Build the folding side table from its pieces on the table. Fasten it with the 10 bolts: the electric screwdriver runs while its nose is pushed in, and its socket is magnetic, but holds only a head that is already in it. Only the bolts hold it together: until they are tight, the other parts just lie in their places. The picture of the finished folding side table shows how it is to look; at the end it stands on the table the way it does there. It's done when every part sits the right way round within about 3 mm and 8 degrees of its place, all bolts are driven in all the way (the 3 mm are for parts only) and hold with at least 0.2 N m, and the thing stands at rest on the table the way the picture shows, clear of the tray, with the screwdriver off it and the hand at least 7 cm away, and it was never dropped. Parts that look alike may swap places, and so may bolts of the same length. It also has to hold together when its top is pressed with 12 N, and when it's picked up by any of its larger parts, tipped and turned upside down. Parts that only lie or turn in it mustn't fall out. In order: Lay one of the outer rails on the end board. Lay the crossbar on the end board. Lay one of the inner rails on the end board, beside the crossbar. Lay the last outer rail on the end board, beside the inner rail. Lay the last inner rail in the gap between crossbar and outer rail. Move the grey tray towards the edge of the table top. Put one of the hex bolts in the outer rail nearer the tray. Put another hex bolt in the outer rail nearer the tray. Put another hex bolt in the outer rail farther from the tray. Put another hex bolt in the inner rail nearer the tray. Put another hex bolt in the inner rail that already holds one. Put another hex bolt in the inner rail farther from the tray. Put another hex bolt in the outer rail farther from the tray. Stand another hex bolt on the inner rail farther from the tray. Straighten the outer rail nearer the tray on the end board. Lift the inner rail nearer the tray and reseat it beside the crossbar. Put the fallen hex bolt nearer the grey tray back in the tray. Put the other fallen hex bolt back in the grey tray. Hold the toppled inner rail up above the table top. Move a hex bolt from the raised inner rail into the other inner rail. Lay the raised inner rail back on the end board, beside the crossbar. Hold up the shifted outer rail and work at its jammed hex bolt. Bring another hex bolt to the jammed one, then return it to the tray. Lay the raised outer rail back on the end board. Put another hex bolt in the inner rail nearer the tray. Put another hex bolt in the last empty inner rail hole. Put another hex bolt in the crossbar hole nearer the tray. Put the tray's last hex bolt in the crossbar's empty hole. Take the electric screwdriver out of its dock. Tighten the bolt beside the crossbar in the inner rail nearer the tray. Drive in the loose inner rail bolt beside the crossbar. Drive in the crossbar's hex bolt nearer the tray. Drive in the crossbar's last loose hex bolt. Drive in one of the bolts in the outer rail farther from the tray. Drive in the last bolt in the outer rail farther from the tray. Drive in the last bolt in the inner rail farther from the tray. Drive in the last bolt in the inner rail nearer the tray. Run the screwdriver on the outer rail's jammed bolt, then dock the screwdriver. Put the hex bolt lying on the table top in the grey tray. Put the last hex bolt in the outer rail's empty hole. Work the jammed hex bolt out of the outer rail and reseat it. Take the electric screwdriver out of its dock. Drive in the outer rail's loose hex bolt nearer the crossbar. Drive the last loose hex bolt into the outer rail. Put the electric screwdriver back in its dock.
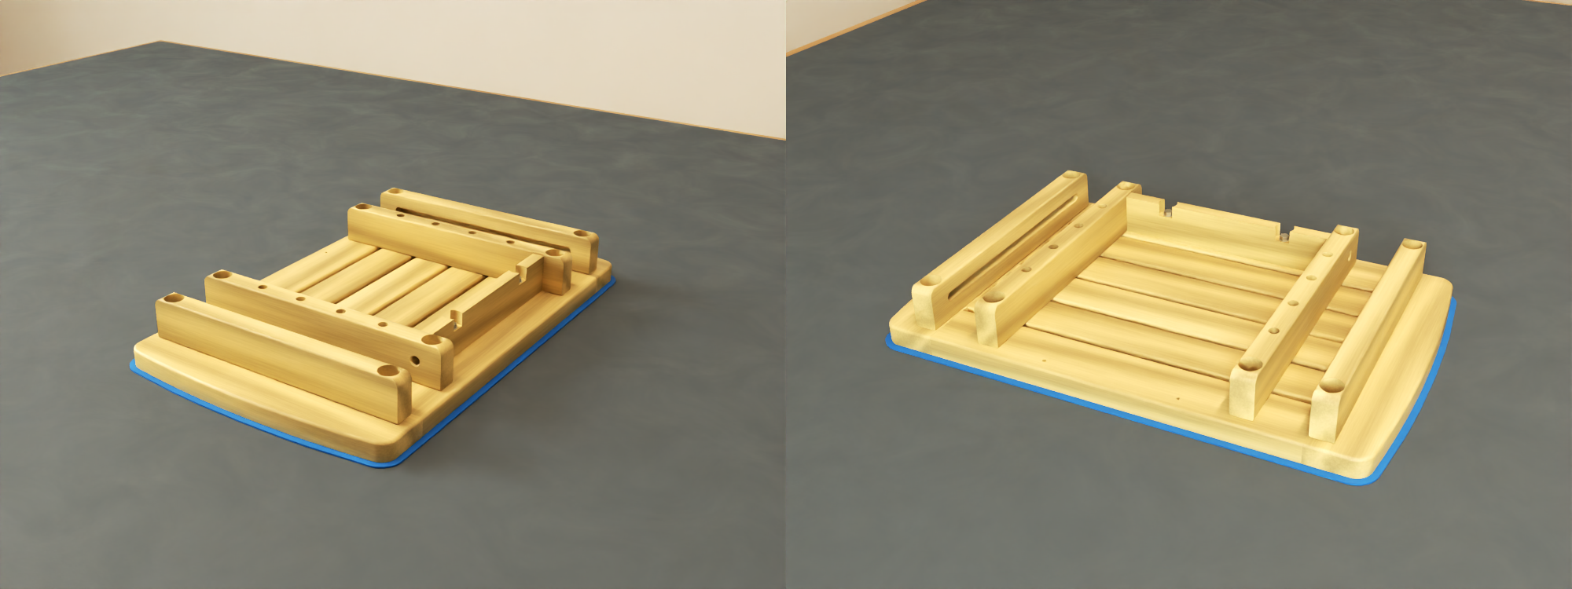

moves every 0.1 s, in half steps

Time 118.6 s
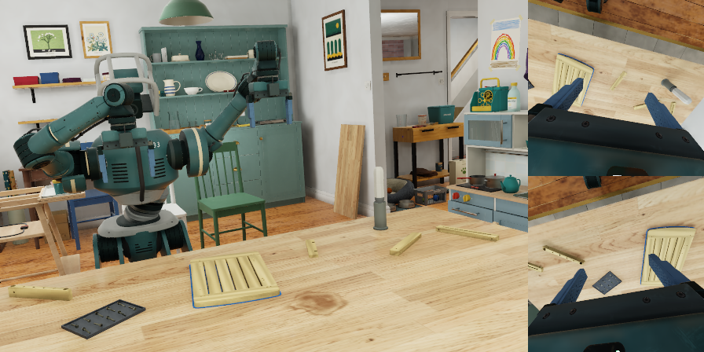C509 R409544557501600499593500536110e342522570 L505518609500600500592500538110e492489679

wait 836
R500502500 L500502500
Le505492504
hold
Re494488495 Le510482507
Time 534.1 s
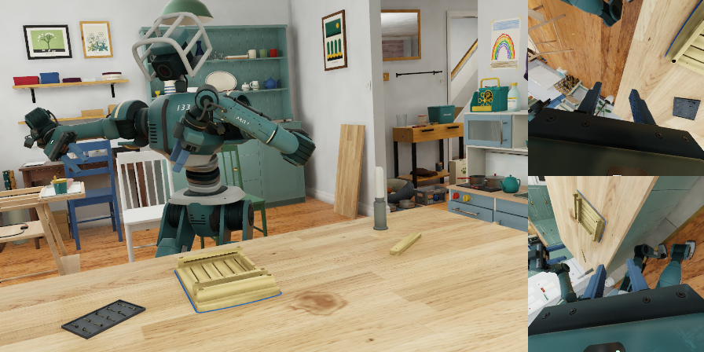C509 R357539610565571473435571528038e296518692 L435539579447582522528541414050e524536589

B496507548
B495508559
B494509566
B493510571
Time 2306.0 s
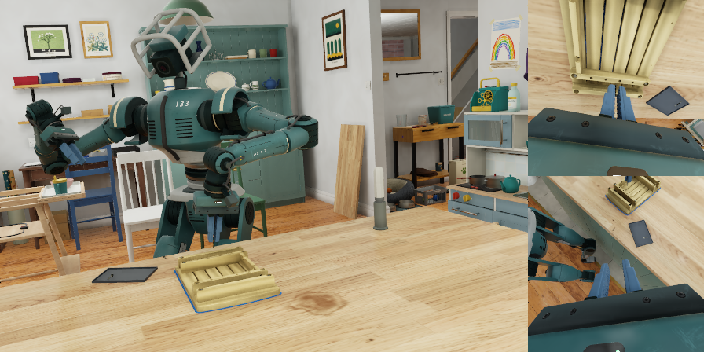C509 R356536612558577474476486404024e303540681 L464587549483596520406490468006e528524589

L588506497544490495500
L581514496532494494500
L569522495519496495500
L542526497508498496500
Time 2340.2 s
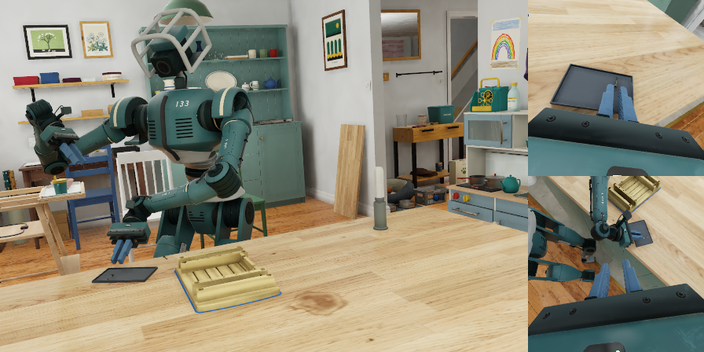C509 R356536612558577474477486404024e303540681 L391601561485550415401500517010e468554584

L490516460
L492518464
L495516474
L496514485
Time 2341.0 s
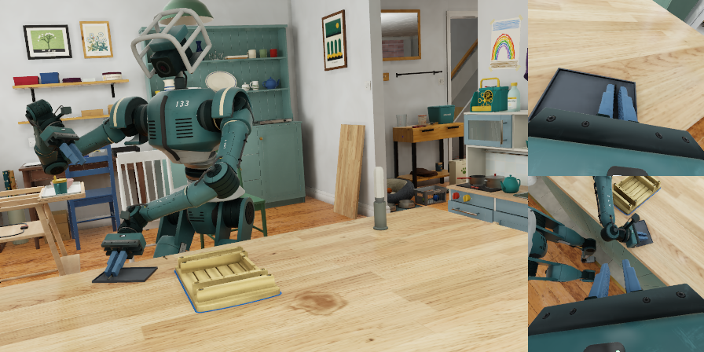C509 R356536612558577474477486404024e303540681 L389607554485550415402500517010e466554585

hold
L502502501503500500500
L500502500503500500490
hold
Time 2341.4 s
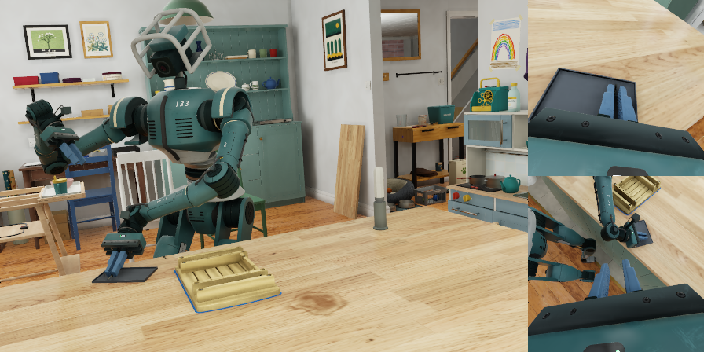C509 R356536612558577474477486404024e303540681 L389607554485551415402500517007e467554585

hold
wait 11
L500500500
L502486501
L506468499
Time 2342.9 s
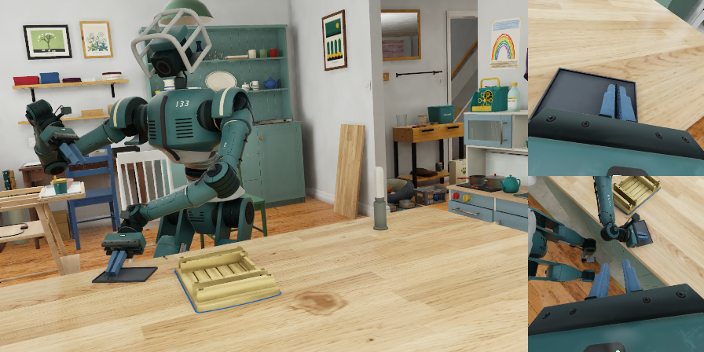C509 R356536611558577474477486404024e303540681 L389606554485551415402500517006e467554584

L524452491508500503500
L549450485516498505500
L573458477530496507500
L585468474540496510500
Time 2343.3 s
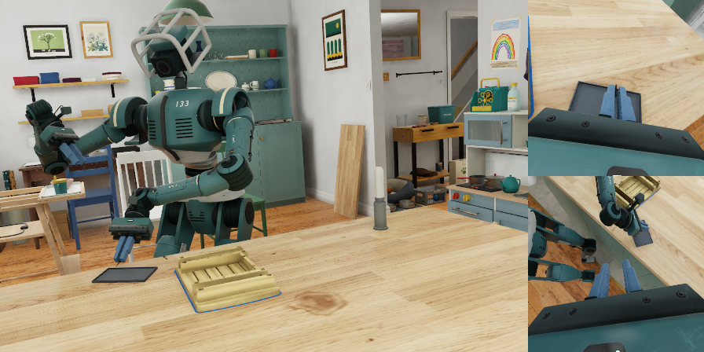C509 R356536611558577474477486404024e303540681 L399596551484560422401494516007e480547579

L588476474543494513500e611450486
L587480475546492512500
L590484478550492510500
L594486479550490508500
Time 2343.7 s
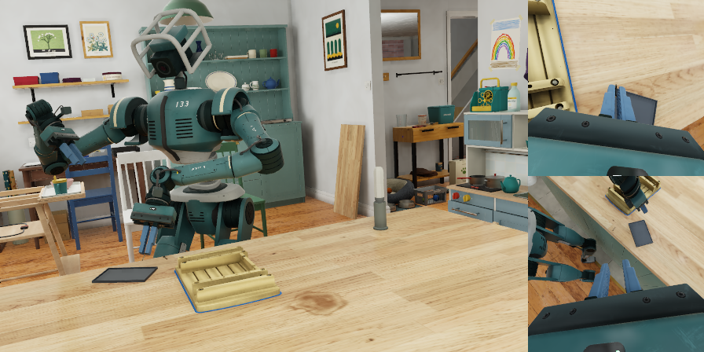C509 R356536612558577474476486404024e303540681 L418591546481582446402481506006e503537579

L595488477548490506500
L595488477548488506500
L597490478549488505500
L597490478550488503500
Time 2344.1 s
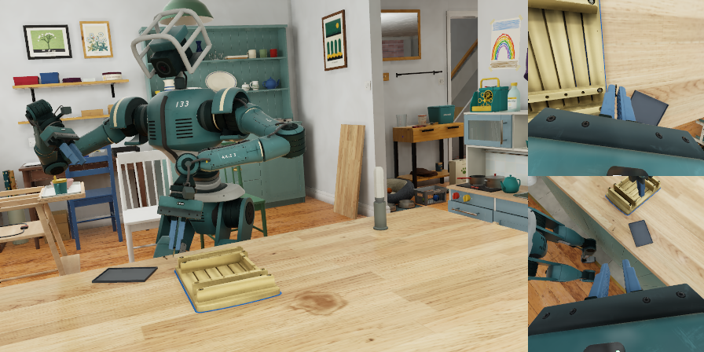C509 R356536611558577474476486404024e303540681 L437589541480594472403477492006e519528583

L597492478550486500500
L597492478550486498500
L597494478549488495500
L599498479548488493500
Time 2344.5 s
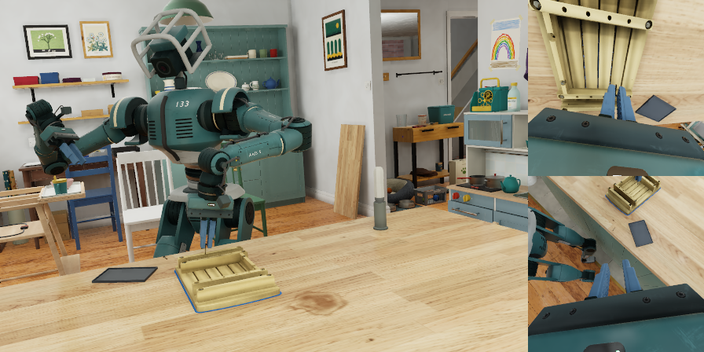C509 R356536612558577474476486404024e303540681 L460587536481598510405484473006e522525585

L597502478545488494500
L595506477539490492500
L588516477529492492500
L577524478519494495500
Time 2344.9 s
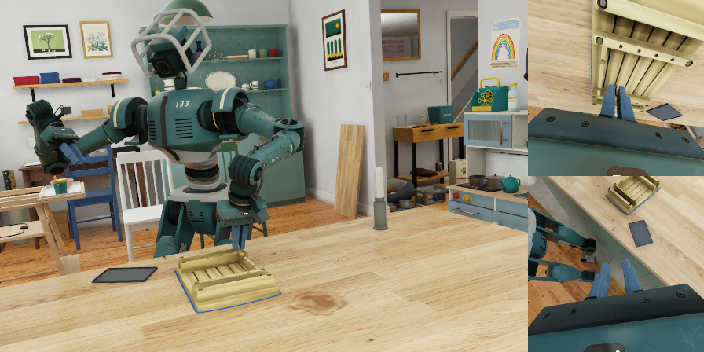C509 R356536611558577474476486404024e303540681 L481588531483592536407497463006e516526581

L552528484
L529526492502500497500
L512518497
hold
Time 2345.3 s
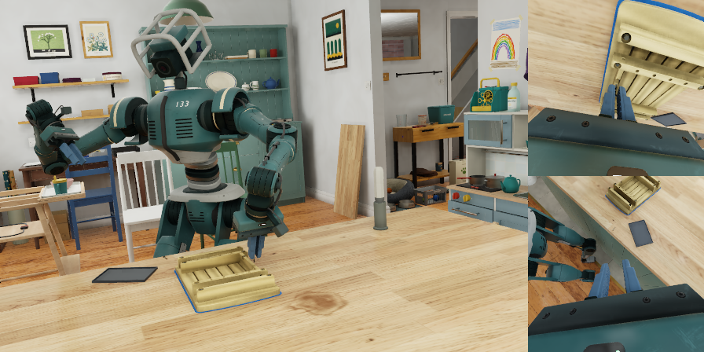C509 R356536611558577474476486404024e303540681 L488593529484590540407500462006e511528579

hold
hold
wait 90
L500502500
L499504502
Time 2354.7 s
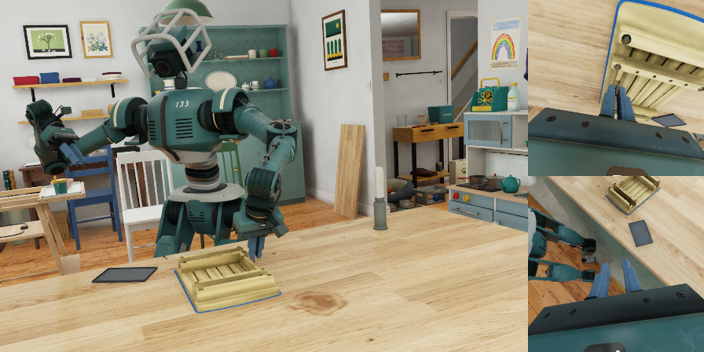C509 R356536612558577474477486404024e303540681 L488593529484590540407500462006e511528579

L497506500
L498508499e497496498
L500510500
L501510498
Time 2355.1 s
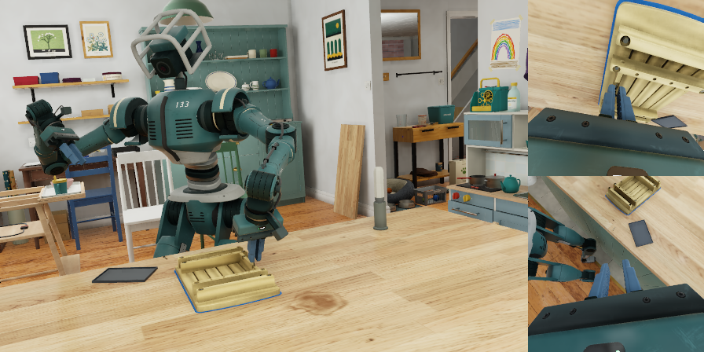C509 R356536611558577474476486404024e303541681 L488595529484590540407500462006e511528579

L501510498
L500508500
L500506500
L500506500
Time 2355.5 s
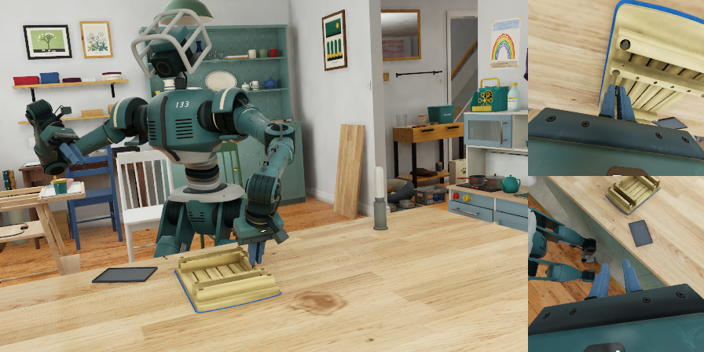C509 R356536612558577474476486404024e303541681 L488597528484590540407500462006e510529579

hold
L502502501
hold
L499502502
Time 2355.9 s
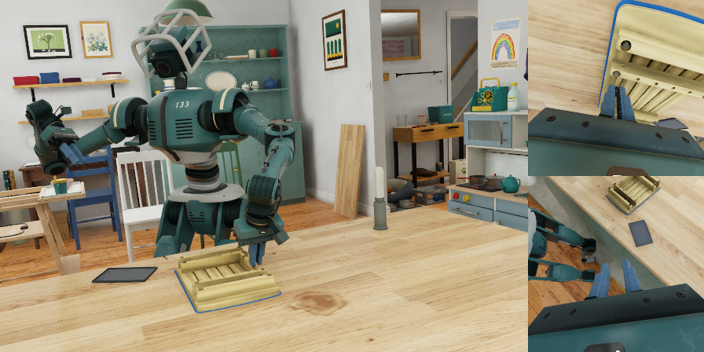C509 R356536612558577474477486404024e303541681 L488597529484590540407500462006e510529579

L497502500
L498502499
L501502498
hold
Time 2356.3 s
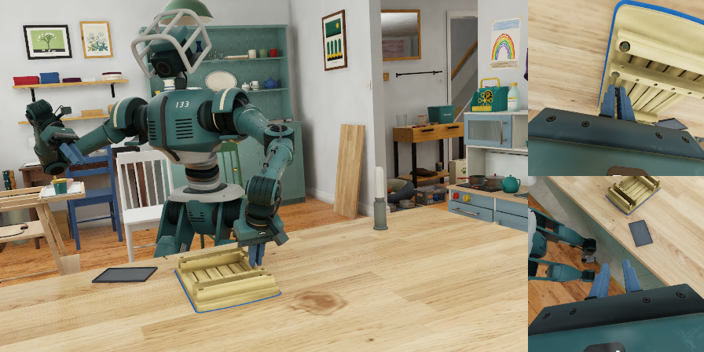C509 R356536611558577474477486404024e303541681 L488598528484590540407500462006e510530579

L500502500
L499504502
hold
hold
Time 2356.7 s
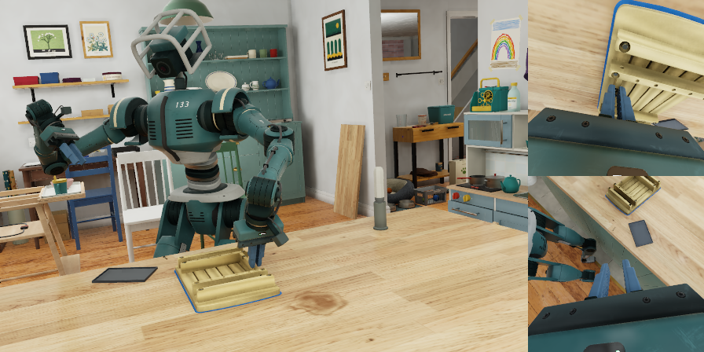C509 R356536611558577474477486404024e303541681 L488598529484590540407500462006e510530579

hold
hold
hold
hold
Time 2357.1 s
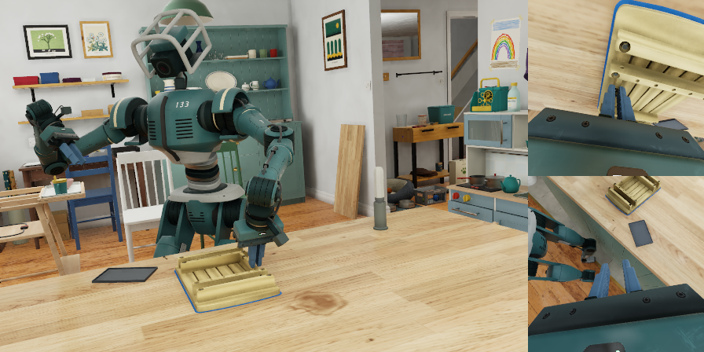C509 R356536611558577474477486404024e303541681 L488598529484590540407500462006e510530579

hold
hold
hold
L500500500500500500514
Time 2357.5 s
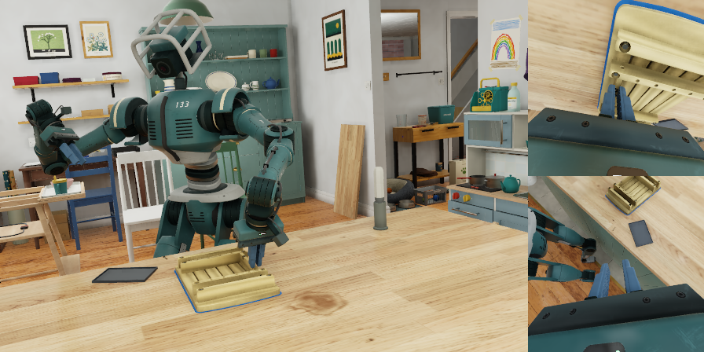C509 R356536612558577474477486404024e303541681 L488598529484590540407500462006e510530579

L500500500500500500504
hold
hold
hold
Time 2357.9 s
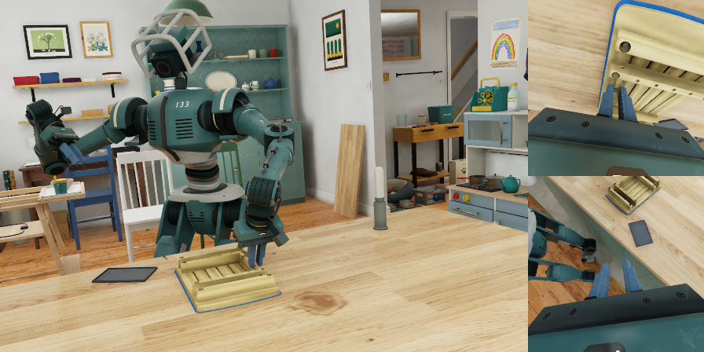C509 R356536612558577474477486404024e303541681 L488598529484590540407500462010e510530579

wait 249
L500494500
L501478498
L499456502499500502500
L490436510498498503500
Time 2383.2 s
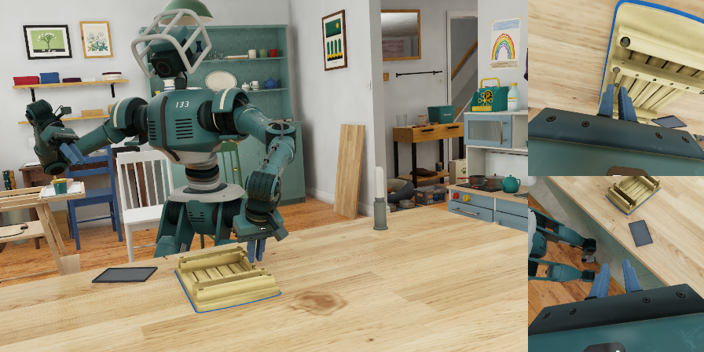C509 R356536611558577474477486404024e303541681 L488593529484590540407500462010e512528579

L476424522499496504540
L463424535500496507540
L453430542497496510538
L448436548499494512500e543476525
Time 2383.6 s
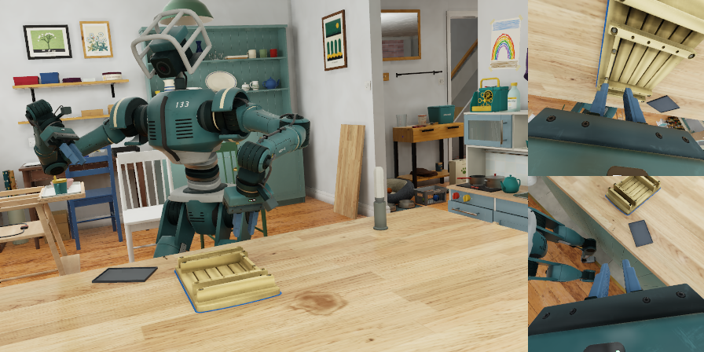C509 R356536611558577474477486404024e303541681 L481578535478590537409495460032e522523584

L444438550499494512500
L440442552498494513500
L437442553498494513500
L438444556499494512500
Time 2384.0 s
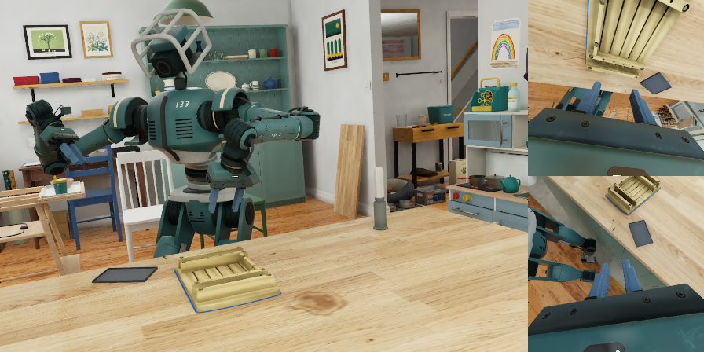C509 R356536612558577474477486404024e303541681 L468565546469589533411486456052e529519589

L436444554498494513500
L437446553498494513500
L439450554497494510500
L439452557497494510500
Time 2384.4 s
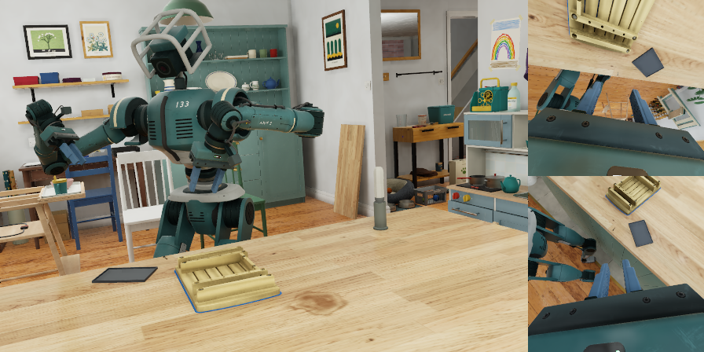C509 R356536612558577474477486404024e303541681 L455553558461587529415478453052e532517591

L438452558498494513500e505486504
L438450558498494513500
L439450557499494512500
L442456554497494510500
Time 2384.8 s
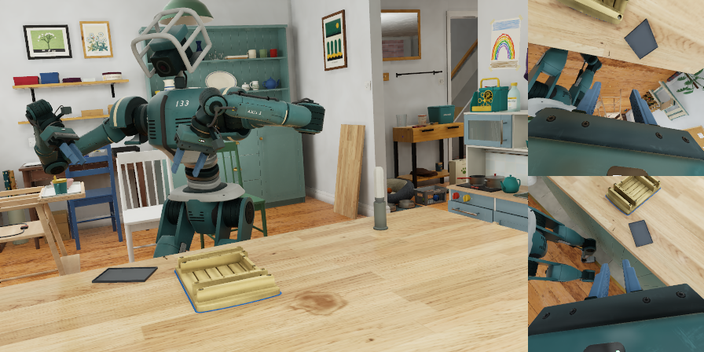C509 R356536612558577474477486404024e303540681 L441543571452584525419469449052e532515591

L452464544497496510500
L466474532500498507500
L478484519
hold
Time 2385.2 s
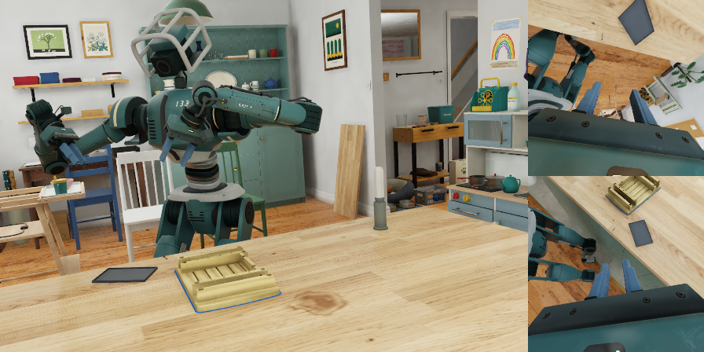C509 R356536612558577474477486404024e303540681 L433537578448582523422465448052e530514589

hold
L501500498499500502500
hold
hold
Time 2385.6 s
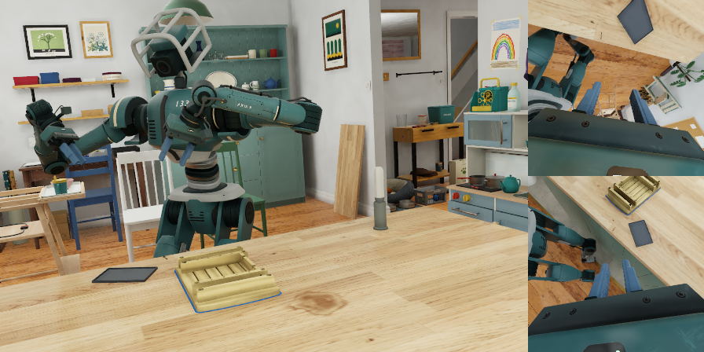C509 R356536612558577474477486404024e303540681 L433536578447582523422464448052e530514589

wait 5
B500500504
B499501514
B499503526
L502500501 B498504537
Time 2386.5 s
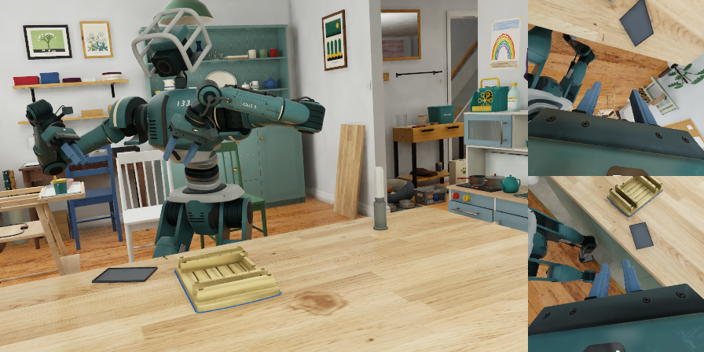C509 R358536610559577476479486403024e304540676 L436536578447582521424464446052e534514593

B498505547
B497506556
B497507564
B496508570
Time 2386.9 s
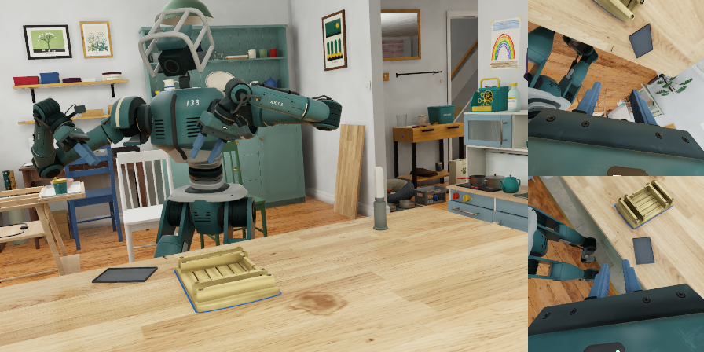C509 R374536598562577487496486401024e309540656 L457536581444582512434464434052e550514611

B496508575
B496508578
B496508580
B496508578
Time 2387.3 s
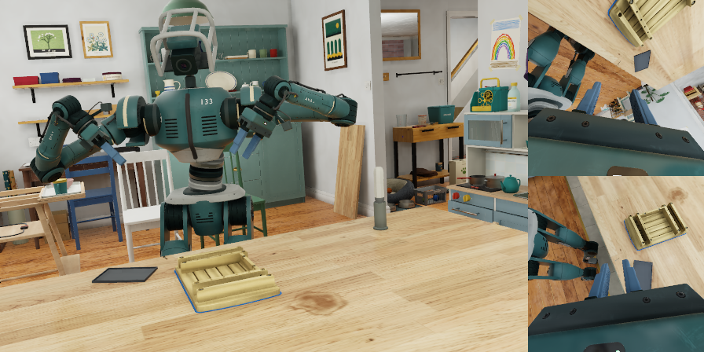C509 R399536588564577502519486403024e322540628 L484536590442582498452464420052e567514641

B496508574
B496507571
B497507565
B497506558
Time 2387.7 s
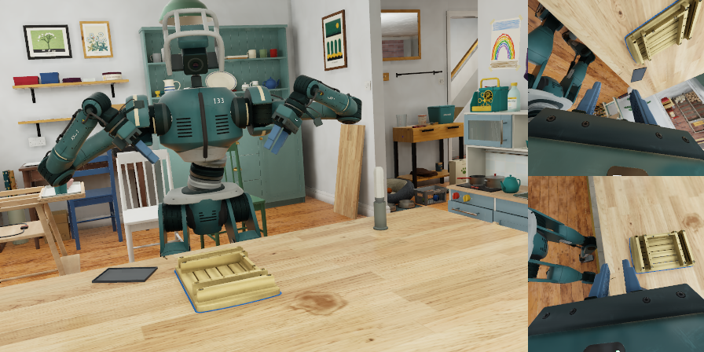C509 R423536584562577515540486409024e339540607 L505536604444582486470464412052e576514671

B498505550
B498504540
B499503528
B499502516
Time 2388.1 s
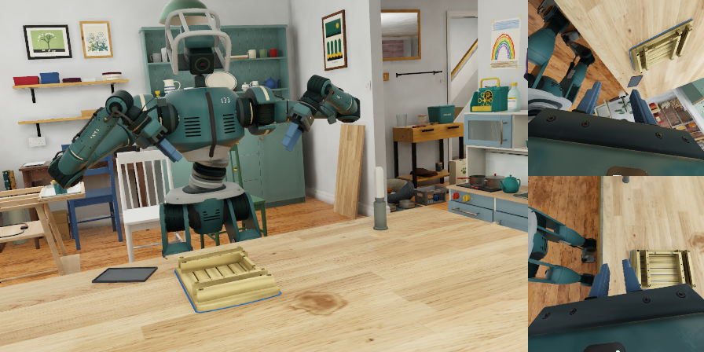C509 R438536583559577522551486415024e351540596 L516536614446582479481464409052e578514689

hold
hold
hold
hold
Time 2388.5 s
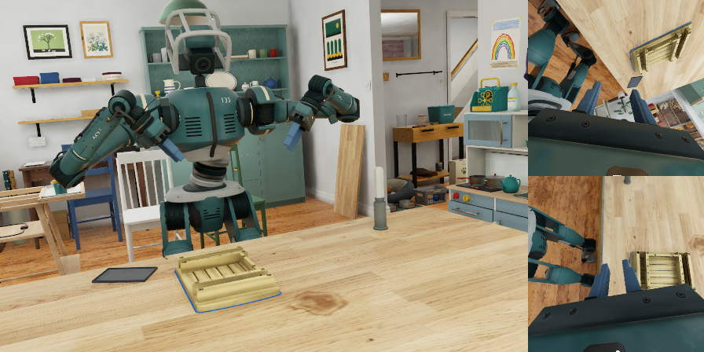C509 R438536583559577523551486415024e352540595 L517536614447582479482464408052e578514691

hold
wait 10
L509502502501500498500
L526504502503500492500
L551508506505500486500
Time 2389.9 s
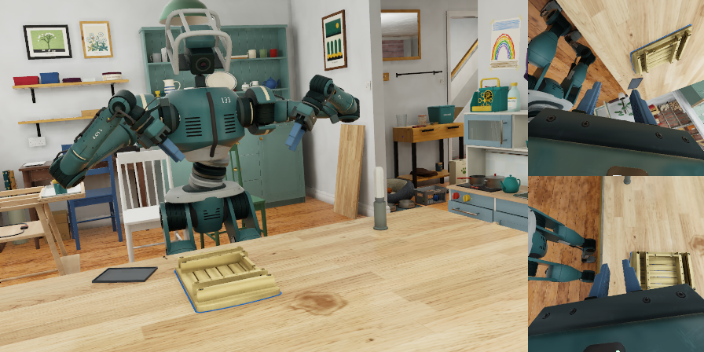C509 R439536583559577523551486415024e352540595 L520537615448583480481466408052e578514691

L576514510507500480500
L594518511509500474500
L602518512511500473500
L604518511511498473500
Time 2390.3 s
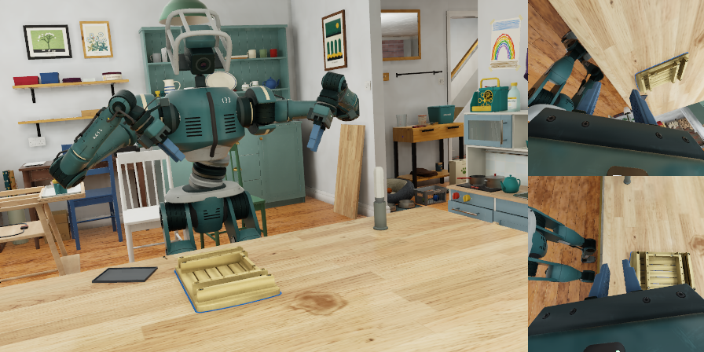C509 R439536583559577523551486415024e352540595 L538540617463592485476475406052e578513694

L606520513512498471500
L605522514512500471500
L605522514512500471500
L605522514511500473500e501492506
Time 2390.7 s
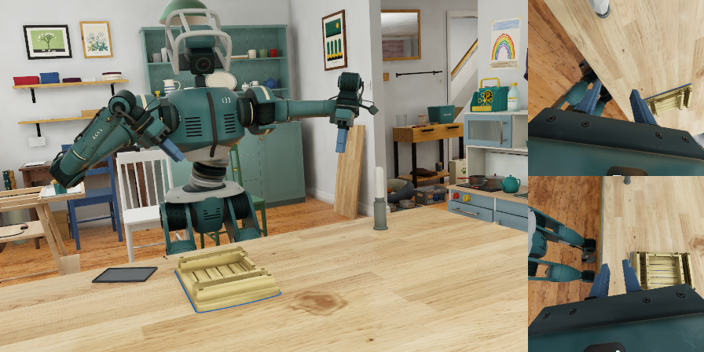C509 R439536583559577523551486415024e352540595 L561545620482598493473489404052e578513696

L608522514511500473500
L602522515507500478500
L590524513505500484500
L571524509503500490500
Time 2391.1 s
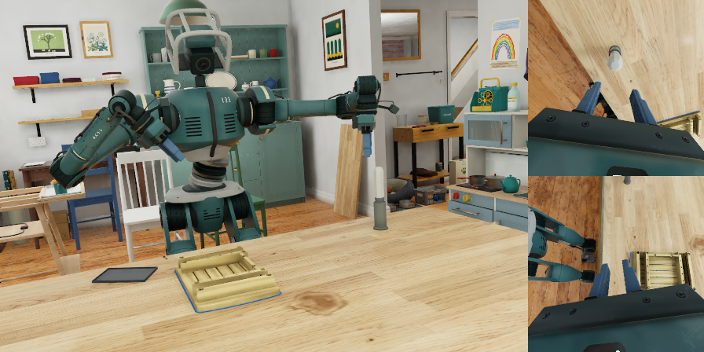C509 R439536583559577523551486415024e352540596 L582549624498600500472499404052e578512697

L545522504
L523516500
hold
hold
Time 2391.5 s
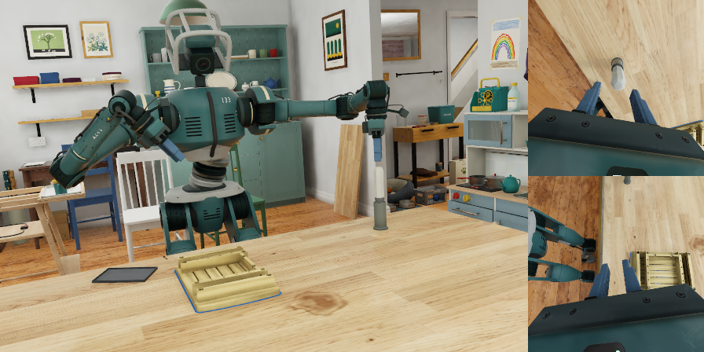C509 R439536583559577523551486415024e352540596 L589553624500600500472500404052e578513697

hold
hold
L500500500
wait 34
L500502500
L498512499
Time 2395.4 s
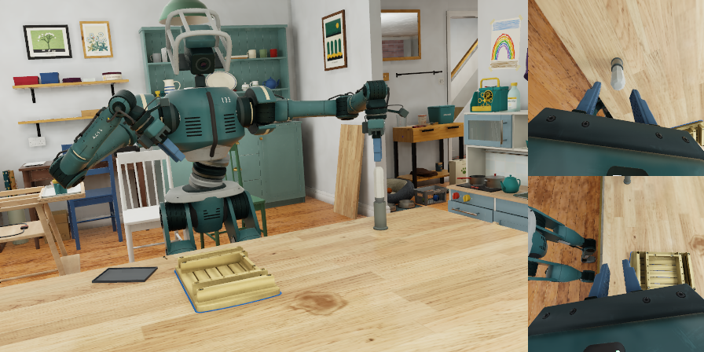C509 R439536583559577523551486415024e352540596 L588553624500600500472500404052e578513697

L498524499
L498542499
L498558499500502500500
L497566498
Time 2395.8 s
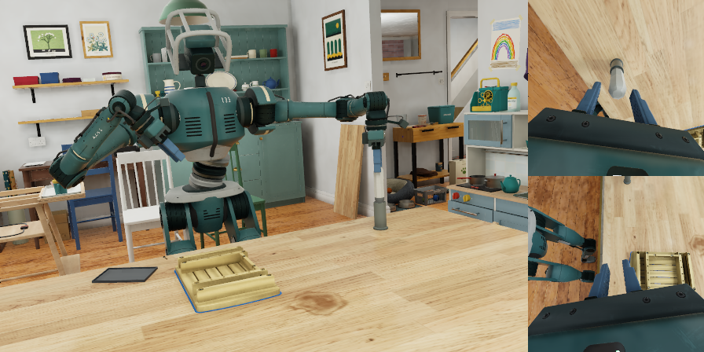C509 R439536583559577523551486415024e352540596 L588563624500600500471500404052e578515698

L497568498500502500500
L500564497500502500500
L503556500500502500500
L503542500
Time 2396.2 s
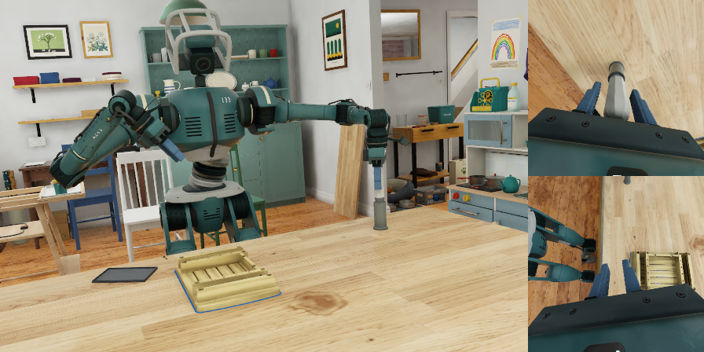C509 R439536583559577523551486415024e352540596 L588575623500600501470500405052e578518698

L500526500
L500512500
L500504500500502500500
hold
